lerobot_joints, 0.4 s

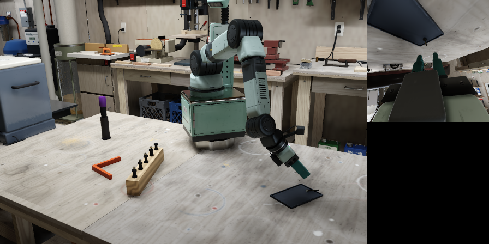R joints -8 61 -6 93 80 46 38, 536 154 80, 12 66 -74, -98 18 1, 27. Camera 1541 -449 627, -93 19 -31, 21 98 -3
{"j1.pos": -8.4, "j2.pos": 61.4, "j3.pos": -5.8, "j4.pos": 93.2, "j5.pos": 79.7, "j6.pos": 46.1, "j7.pos": 37.5, "grip.pos": 28}

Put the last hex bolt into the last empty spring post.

{"j1.pos": -7.9, "j2.pos": 65.2, "j3.pos": -4.2, "j4.pos": 91.4, "j5.pos": 82.5, "j6.pos": 44.1, "j7.pos": 34.7, "grip.pos": 28}
